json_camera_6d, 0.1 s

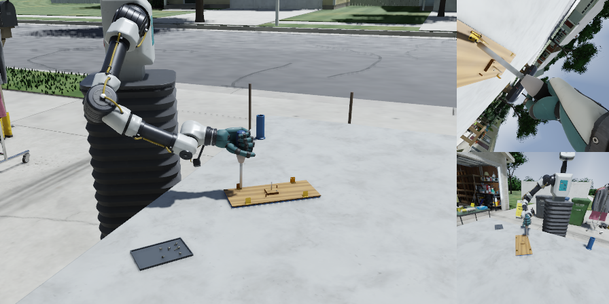R 87 -3 1487, 76 32 -57, 63 -17 76, 0, tips 36 63 103, 20 36 69, 5 35 69, -9 32 64, -22 31 61. Base. Camera 692, -1 -94 -35
{"arm": {"position": [0.087, -0.003, 1.487], "rotation": [-0.145, 0.933, 0.328, 0.633, -0.167, 0.756], "gripper": 0.000, "thumb": [0.036, 0.063, 0.103], "index": [0.020, 0.036, 0.069], "middle": [0.005, 0.035, 0.069], "ring": [-0.009, 0.032, 0.064], "little": [-0.022, 0.031, 0.061]}, "base": [0.000, 0.000, 0.000]}

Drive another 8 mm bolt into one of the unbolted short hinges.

{"arm": {"position": [0.086, -0.002, 1.486], "rotation": [-0.149, 0.932, 0.331, 0.633, -0.167, 0.756], "gripper": 0.000, "thumb": [0.035, 0.065, 0.102], "index": [0.020, 0.045, 0.055], "middle": [0.005, 0.045, 0.061], "ring": [-0.011, 0.044, 0.055], "little": [-0.020, 0.040, 0.047]}, "base": [0.000, 0.000, 0.000]}
